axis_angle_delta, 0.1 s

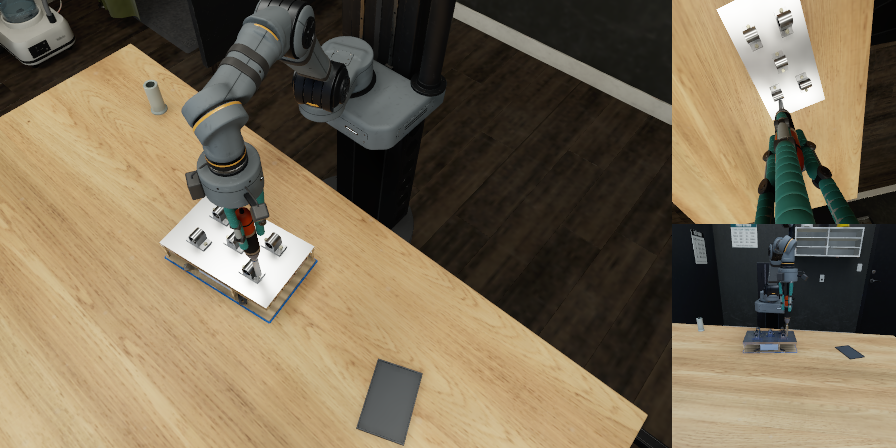R 569 201 247, 0 2 -100, -87 -50 -1, 33. Base. Camera 866 693 1080, -42 -38 -83, -67 74 0

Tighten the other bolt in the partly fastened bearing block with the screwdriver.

position: 0.0 0.0 -0.3; gripper: 0.0
